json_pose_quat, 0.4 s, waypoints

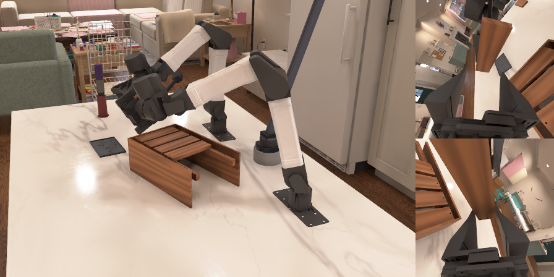R 425 -129 992, 56 81 -19, 48 -13 87, 42. L 408 -60 1013, 18 -95 -24, -48 13 -87, 70. Camera 699 1231 1443, -33 -86 -40, -93 36 0
{"right": {"position": [0.425, -0.129, 0.992], "rotation": [0.037, 0.400, 0.659, 0.636], "gripper": 0.042}, "left": {"position": [0.408, -0.060, 1.013], "rotation": [0.086, 0.251, -0.746, 0.611], "gripper": 0.070}}

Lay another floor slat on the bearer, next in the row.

{"right": {"position": [0.427, -0.129, 0.990], "rotation": [0.037, 0.400, 0.658, 0.637], "gripper": 0.032}, "left": {"position": [0.408, -0.059, 1.013], "rotation": [0.085, 0.250, -0.746, 0.612]}}
